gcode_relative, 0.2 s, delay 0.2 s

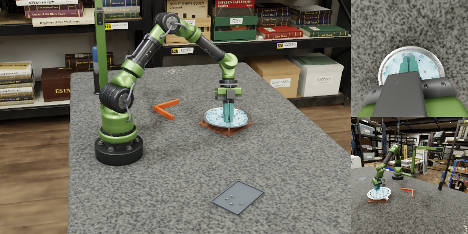R 431 90 814, -7 -38 -92, -99 10 3, 6. Camera -90 -1337 1534, 19 88 -43, 98 -21 1

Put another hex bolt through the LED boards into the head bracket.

G91 G1 X0.0 Y0.0 Z0.0 A0.0 B0.0 C0.0 S12.3
